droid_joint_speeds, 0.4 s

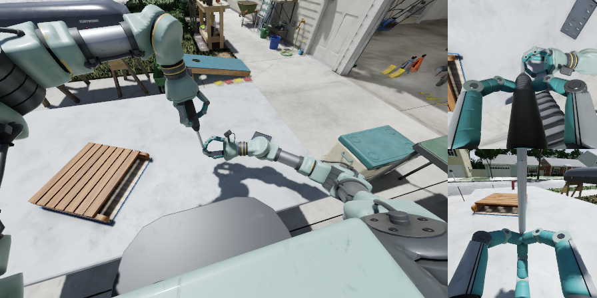R joints 33 42 -53 102 -67 29 -139, 505 -40 869, 34 93 -14, 79 -36 -49, 0, tips 0 -8 132, 7 4 133, -6 4 133. L joints 108 11 -97 81 -99 101 -43, 511 -22 1030, -5 -12 -99, 18 -98 11, 27, tips 0 23 132, 17 -10 132, -19 -11 132. Torso joints 328. Base. Head -15 50. Camera 101 -21 1357, 61 -16 -77, -26 -97 0

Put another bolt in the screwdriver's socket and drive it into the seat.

[0.00, 0.00, 0.00, 0.00, 0.00, 0.00, -0.01, 1.00, 0.000, 0.000, 0.000, 0.000, 0.000, 0.000, 0.000, 0.000, 0.000, 0.02, -0.17, -0.10, -0.32, 0.06, 0.18, -0.13, 0.91, 0.000, 0.000, 0.000, 0.000, 0.000, 0.000, 0.000, 0.000, 0.000, 0.000, 0.000, 0.000, 0.000, 0.00, 0.00]
